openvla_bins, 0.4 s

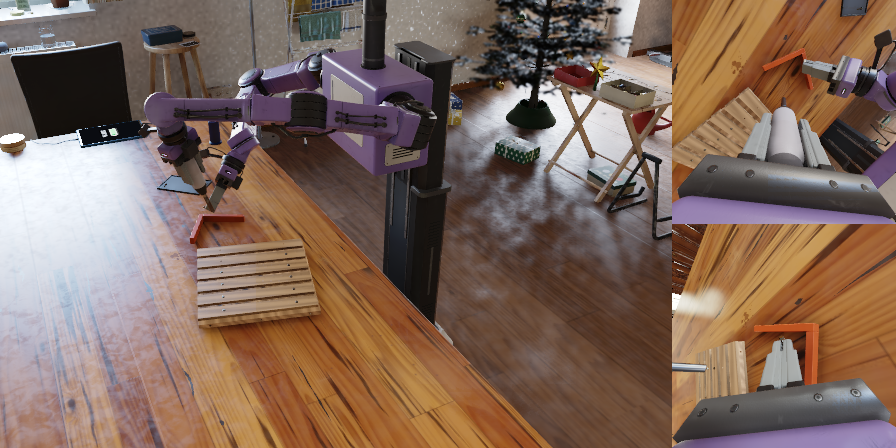R -358 -48 1877, -43 90 -9, -18 2 98, 2. L -361 -128 1659, 19 65 74, 53 -70 48, 37. Base. Camera 987, 0 -86 -52

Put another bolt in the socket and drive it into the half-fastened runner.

145 144 99 142 41 163 0 128 128 128 128 128 128 74 128 128 128
